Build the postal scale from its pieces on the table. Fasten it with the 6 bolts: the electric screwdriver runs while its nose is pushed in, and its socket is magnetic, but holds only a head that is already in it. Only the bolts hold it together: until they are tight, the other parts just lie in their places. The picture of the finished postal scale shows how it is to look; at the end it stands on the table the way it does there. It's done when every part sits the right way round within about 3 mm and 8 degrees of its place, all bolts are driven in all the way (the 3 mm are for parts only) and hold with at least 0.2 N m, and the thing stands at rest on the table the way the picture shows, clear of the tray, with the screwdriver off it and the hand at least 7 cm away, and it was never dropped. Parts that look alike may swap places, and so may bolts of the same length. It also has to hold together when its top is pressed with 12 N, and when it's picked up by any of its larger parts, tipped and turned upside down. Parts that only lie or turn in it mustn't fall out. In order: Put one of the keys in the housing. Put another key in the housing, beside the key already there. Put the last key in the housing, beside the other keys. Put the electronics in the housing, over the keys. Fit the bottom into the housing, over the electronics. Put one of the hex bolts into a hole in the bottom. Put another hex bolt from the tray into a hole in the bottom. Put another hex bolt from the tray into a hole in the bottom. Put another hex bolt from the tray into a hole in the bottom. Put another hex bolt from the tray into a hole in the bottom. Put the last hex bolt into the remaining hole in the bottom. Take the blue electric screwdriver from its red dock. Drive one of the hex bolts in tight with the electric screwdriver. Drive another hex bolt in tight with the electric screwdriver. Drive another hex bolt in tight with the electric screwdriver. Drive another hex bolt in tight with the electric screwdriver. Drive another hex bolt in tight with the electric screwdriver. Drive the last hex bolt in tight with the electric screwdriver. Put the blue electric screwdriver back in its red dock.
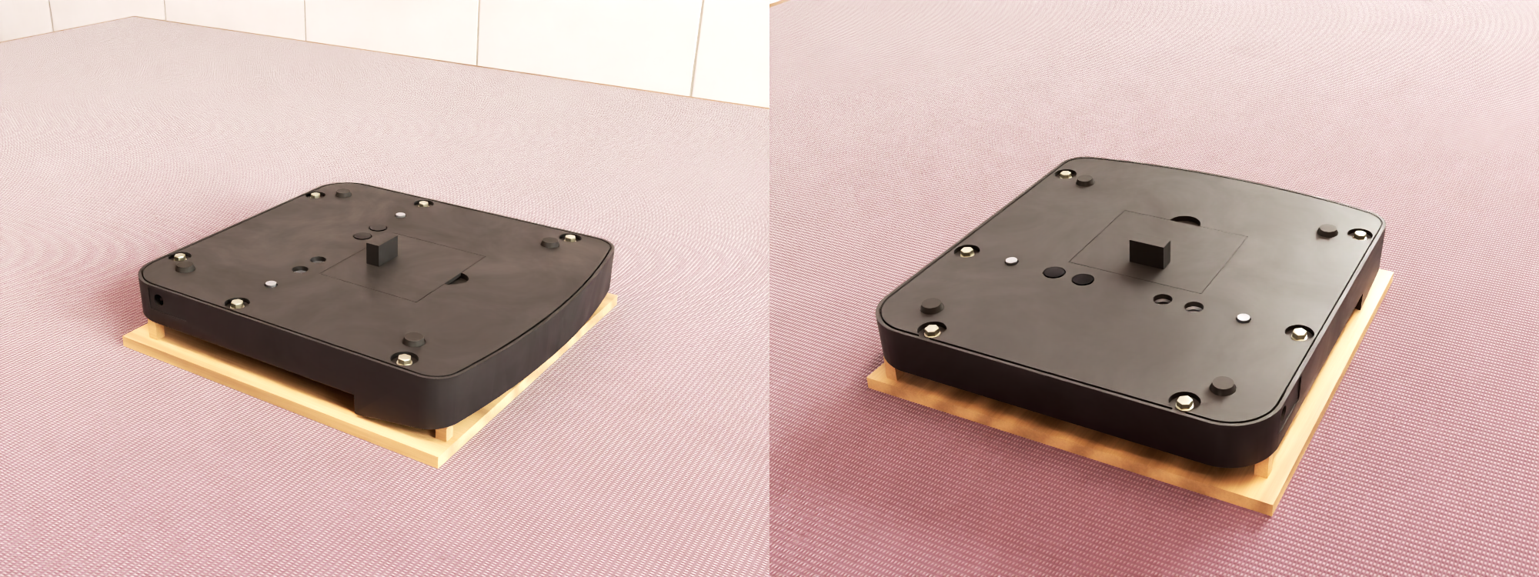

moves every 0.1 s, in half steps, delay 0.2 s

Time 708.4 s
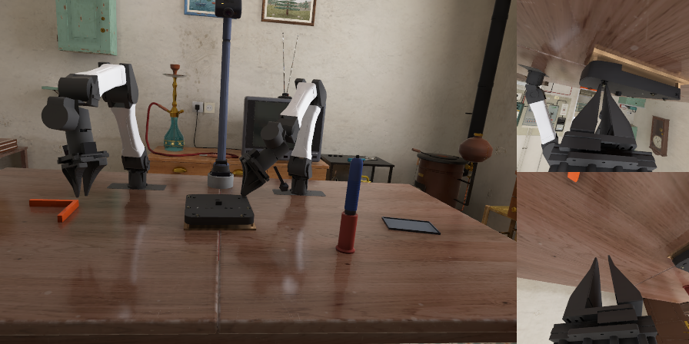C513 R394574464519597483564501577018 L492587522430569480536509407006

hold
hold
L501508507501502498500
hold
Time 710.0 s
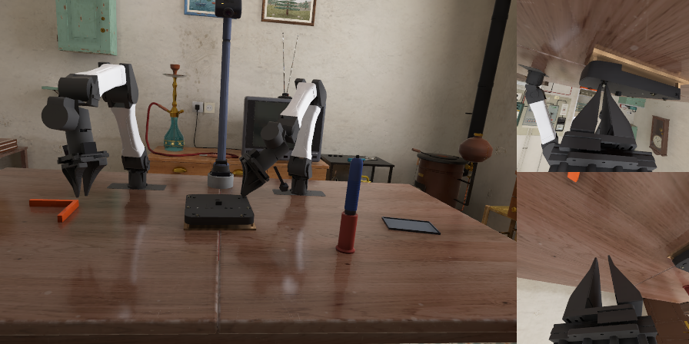C513 R394574464519597483564501577018 L492587522430569480536509407006

hold
hold
hold
hold
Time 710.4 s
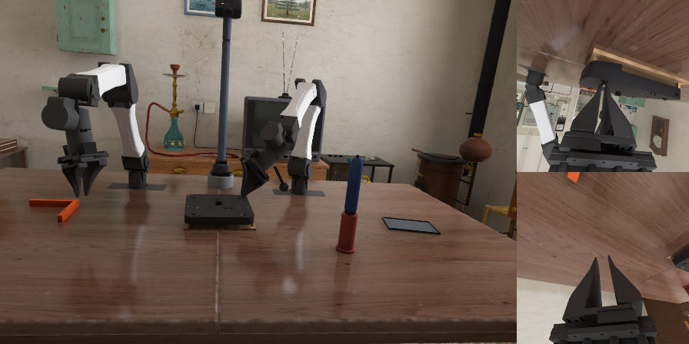C513 R394574464519597483564501577018 L492587522430569480536509407006

hold
hold
hold
hold
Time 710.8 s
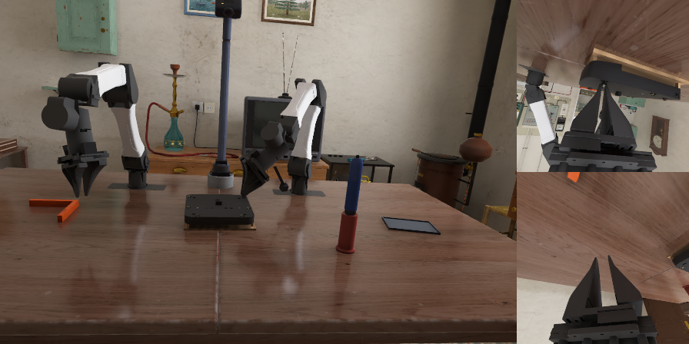C513 R394574464519597483564501577018 L492587522430569480536509407006

hold
L504502506498502499500
L502494505496504500500
L504490506493504501500
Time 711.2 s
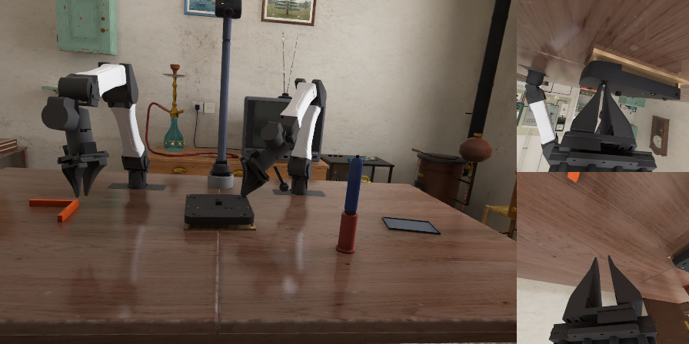C513 R394574464519597483564501577018 L492587522430569480536509407006

L506488507490504502500
L504492506495502502500
L500498500500500500500
L496506498504500500500
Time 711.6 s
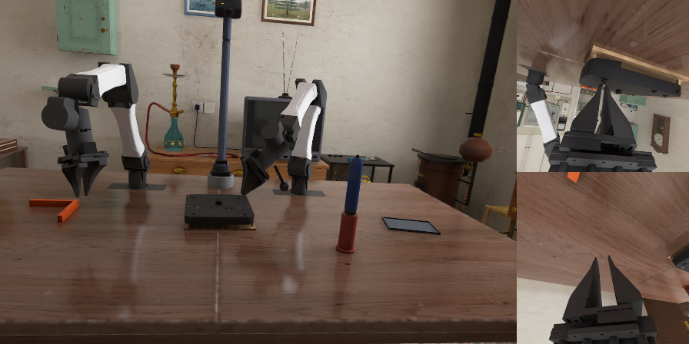C513 R394574464519597483564501577018 L492585522429567478535506407006

L496510498505498498500
L497510497507498499500
L496506494
L494502493504498500500
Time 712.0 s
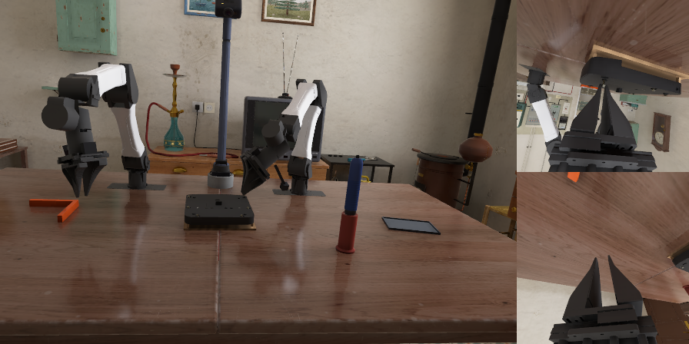C513 R394574464519597483564501577018 L492586523430568479535507407006

L493500490
L493502490
L495502491500500500500
L497502497500502500500
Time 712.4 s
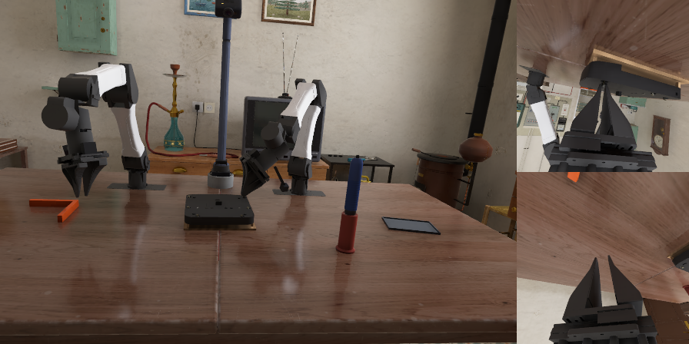C513 R394574464519597483564501577018 L492587522431569480536508407006

L500502504
L501504507
hold
hold
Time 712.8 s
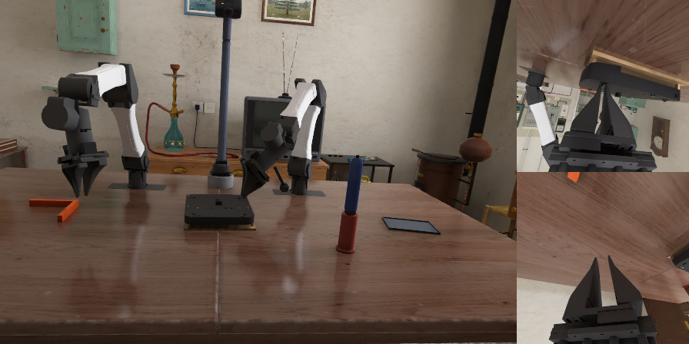C513 R394574464519597483564501577018 L492587522431569480536509407006

hold
hold
hold
hold
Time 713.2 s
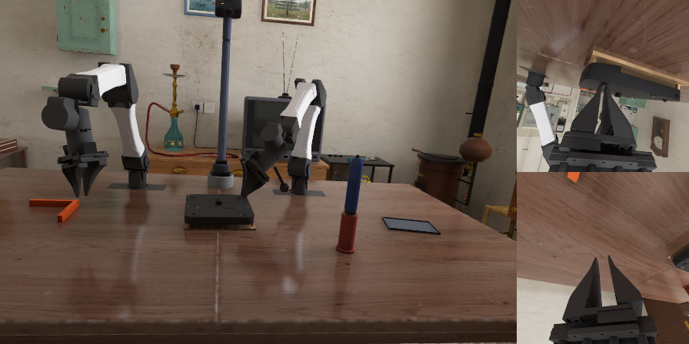C513 R394574464519597483564501577018 L492587523431569480536509407006

hold
hold
hold
hold
